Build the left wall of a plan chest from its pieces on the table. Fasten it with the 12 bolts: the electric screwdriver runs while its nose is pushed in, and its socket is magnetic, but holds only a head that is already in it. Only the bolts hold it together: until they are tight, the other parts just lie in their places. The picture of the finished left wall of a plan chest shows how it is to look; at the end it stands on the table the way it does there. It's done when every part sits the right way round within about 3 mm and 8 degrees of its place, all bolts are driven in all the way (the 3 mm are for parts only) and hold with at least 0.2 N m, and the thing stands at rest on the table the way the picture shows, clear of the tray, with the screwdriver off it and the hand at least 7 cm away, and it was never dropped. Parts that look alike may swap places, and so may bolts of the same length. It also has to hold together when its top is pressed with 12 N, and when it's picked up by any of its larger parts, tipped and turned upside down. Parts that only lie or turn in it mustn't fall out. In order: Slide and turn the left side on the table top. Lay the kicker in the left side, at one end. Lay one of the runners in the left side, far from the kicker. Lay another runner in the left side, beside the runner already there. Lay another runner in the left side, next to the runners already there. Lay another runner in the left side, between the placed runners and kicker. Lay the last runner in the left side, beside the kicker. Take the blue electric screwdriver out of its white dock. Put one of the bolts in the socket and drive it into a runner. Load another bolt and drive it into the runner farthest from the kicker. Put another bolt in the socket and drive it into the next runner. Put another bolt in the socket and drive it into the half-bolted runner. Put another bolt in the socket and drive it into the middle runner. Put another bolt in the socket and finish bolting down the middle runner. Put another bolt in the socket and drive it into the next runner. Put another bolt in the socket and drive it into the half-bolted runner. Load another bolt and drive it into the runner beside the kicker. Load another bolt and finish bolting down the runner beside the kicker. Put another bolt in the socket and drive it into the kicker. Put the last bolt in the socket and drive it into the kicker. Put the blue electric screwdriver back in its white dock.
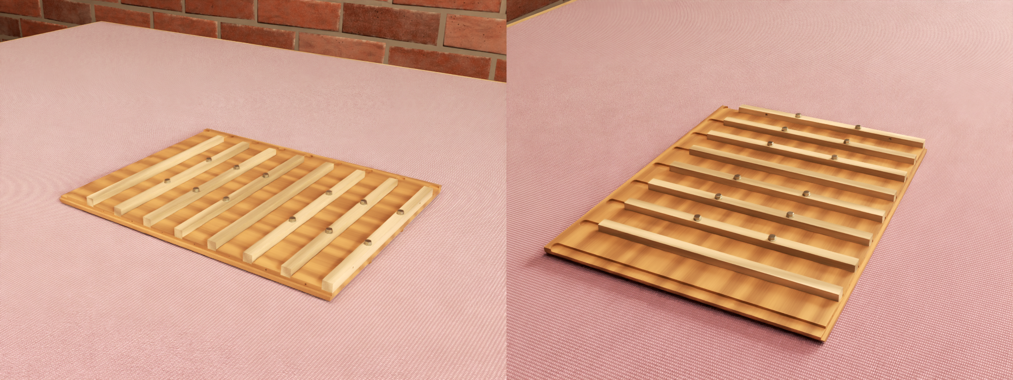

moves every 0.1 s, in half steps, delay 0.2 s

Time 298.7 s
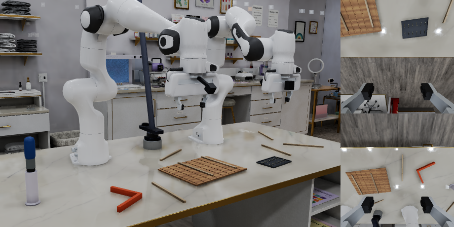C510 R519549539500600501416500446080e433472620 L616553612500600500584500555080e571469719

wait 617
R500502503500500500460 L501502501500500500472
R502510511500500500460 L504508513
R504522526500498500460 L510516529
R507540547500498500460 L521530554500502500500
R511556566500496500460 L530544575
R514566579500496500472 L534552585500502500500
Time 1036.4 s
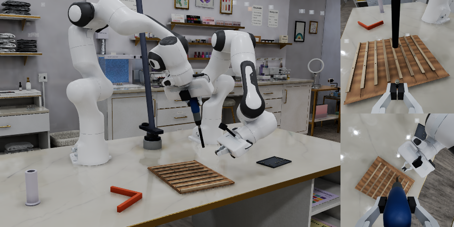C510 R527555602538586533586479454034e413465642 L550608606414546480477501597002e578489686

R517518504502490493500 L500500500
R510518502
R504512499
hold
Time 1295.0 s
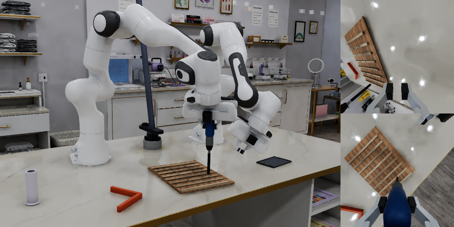C510 R538573574510594533596500472034e444476621 L578611622449585489585552505014e563479695

L533510522475574472500e496496504
L534510523477574472500
L534512523479574473500
L534510526481576476500
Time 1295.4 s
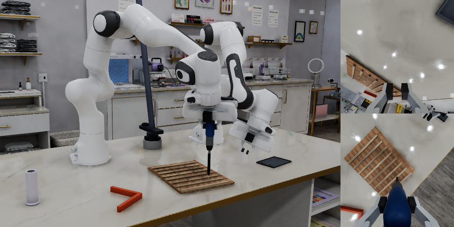C510 R539573574510594533596500472034e444476621 L585613626464593492582528450014e564478697

L531506526486578478500
L531504523488578478500
L531504523488578478500
L533506524491578481500e501498504
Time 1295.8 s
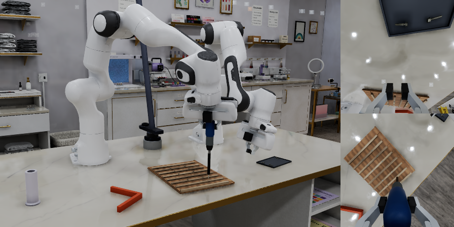C510 R539573574510594533596500472034e444476621 L592614631477597495544506410014e564477698

L534506523492580483500
L534510523497582484500
L531512523497582484500
L531518523498580486500
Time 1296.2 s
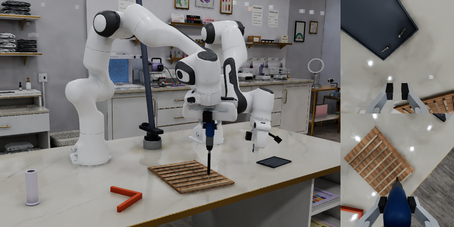C510 R539573574510594533596500472034e444476621 L599615636489599498486496401014e566477699

L531522523499578490500
L526524517500564494500
L518526511500544497500e512514481
L509524508500522497500
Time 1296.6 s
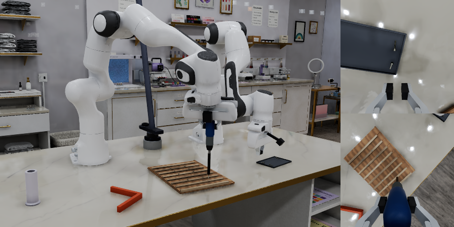C510 R539573574510594533596500472034e444476621 L605619641498600500432499426014e569478699

L504518504
R500498500
hold
hold
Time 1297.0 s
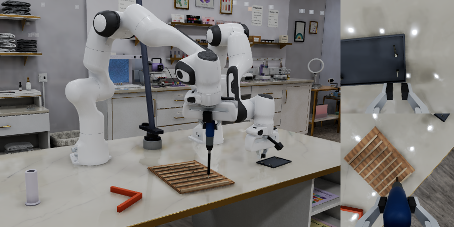C510 R539573574510594533596500472034e444476621 L608624643500600500418500443014e571480695

L500500500500500500500
hold
hold
hold
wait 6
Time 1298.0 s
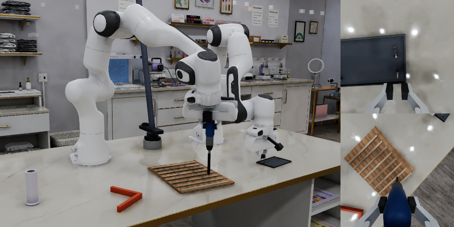C510 R539573574510594533596500472034e444476621 L608624642500600500418500442014e571480695

hold
hold
hold
hold
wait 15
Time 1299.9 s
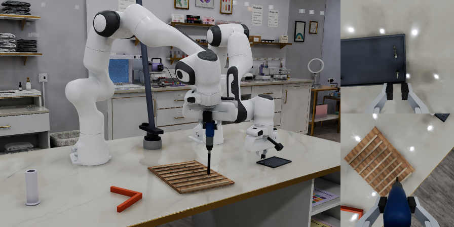C510 R539573574510594533596500472034e444476621 L608624642500600500418500442014e571480695

hold
hold
hold
hold
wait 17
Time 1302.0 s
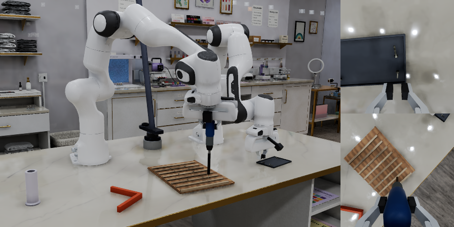C510 R539573574510594533596500472034e444476621 L608624642500600500418500442014e571480695

hold
hold
hold
hold
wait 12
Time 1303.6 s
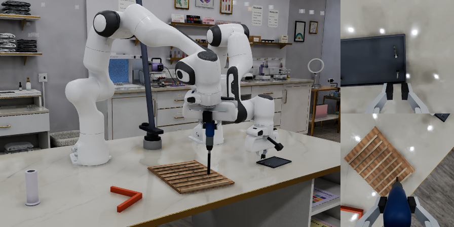C510 R539573574510594533596500472034e444476621 L608624642500600500418500442014e571480695

hold
hold
hold
hold
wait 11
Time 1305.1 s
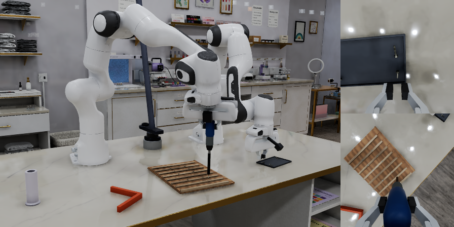C510 R539573574510594533596500472034e444476621 L608624642500600500418500442014e571480695

hold
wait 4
R499498499 L500500500499502501496
R497500500 L501502499494504508500
R497504500 L501506499491504514500
